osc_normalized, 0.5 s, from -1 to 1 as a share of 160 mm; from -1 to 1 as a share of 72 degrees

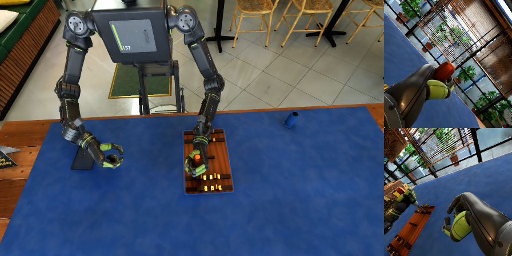R 538 -50 125, -9 90 -42, 100 9 -1, 2, tips 18 35 106, 19 59 108, 6 44 74, -10 40 66, -21 39 60. L 640 188 181, 64 -77 5, -76 -64 -12, 0, tips 35 -64 102, 20 -37 68, 5 -36 68, -9 -32 64, -22 -30 62. Base. Camera 860 225 824, -53 0 -85, 4 100 -2

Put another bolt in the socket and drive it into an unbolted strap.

[0.000, 0.000, 0.000, 0.000, 0.000, 0.000, 0.98, 0.000, 0.000, 0.000, 0.000, 0.000, 0.000, 0.000, 0.000, 0.000, 0.000, 0.000, 0.000, 0.000, 0.000, 0.000, -0.012, 0.001, -0.003, 0.000, 0.000, 0.000, 1.00, 0.000, 0.000, 0.000, 0.000, 0.000, 0.000, 0.000, 0.000, 0.000, 0.000, 0.000, 0.000, 0.001, 0.000, 0.012, 0.000, 0.000, 0.000]
